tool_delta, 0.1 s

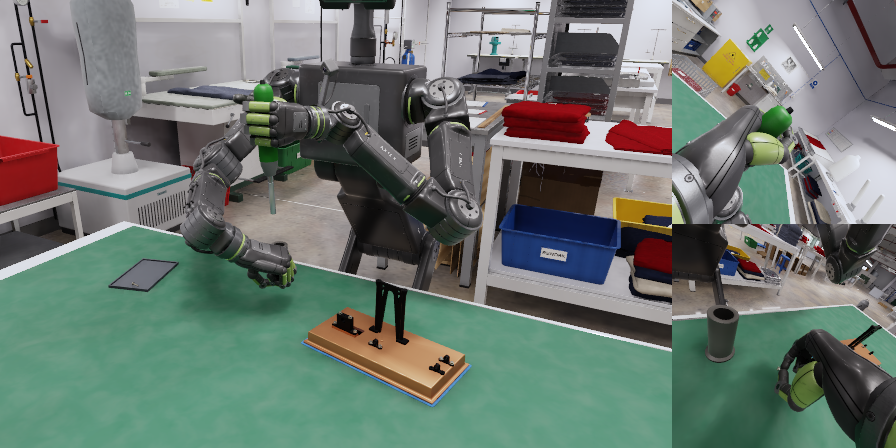R -114 520 991, 14 96 26, 97 -18 16, 0, tips 18 38 106, 19 51 107, 7 43 70, -10 41 62, -21 40 56. L -180 145 920, -100 -6 -3, -4 12 99, 0, tips 36 -63 103, 20 -36 70, 6 -35 69, -9 -31 65, -21 -30 63. Base. Camera 562, 0 36 93, 100 -1 0

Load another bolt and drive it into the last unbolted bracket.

R504502490490510511500t500501500i500498499m500500500l500500500 L502542511500500500500t499498498i500492486m500488490r499488488l500490485 B500500500
